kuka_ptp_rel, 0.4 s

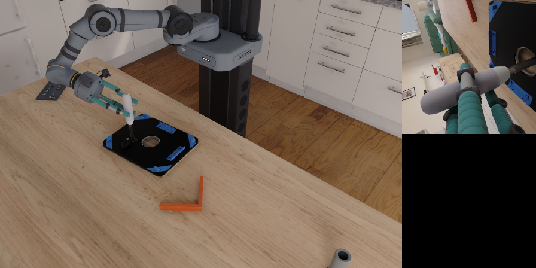R joints -1 22 71 69 4 125 -134, 552 104 928, -32 90 -29, 56 -7 -83, 45. Torso joints 731. Base. Camera 1131 963 1651, -57 -52 -64, -67 74 0

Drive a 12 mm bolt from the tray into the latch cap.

PTP_REL {A1 0.18, A2 -0.24, A3 0.56, A4 -0.64, A5 0.04, A6 0.04, A7 0.06}
GRIP(30.3)
